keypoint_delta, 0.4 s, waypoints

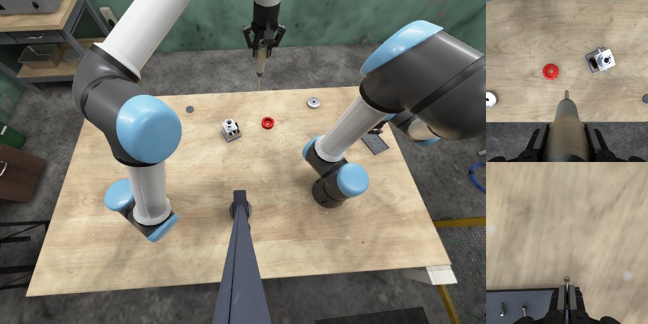R 623 786 500, -7 100 -3, -40 0 92, 2. L 67 427 600, 0 100 0, -100 0 -6, 38. Camera 839, 0 92 38, 100 0 0

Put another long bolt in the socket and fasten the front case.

R396477550423477462425478454 L500499500510500500490500499
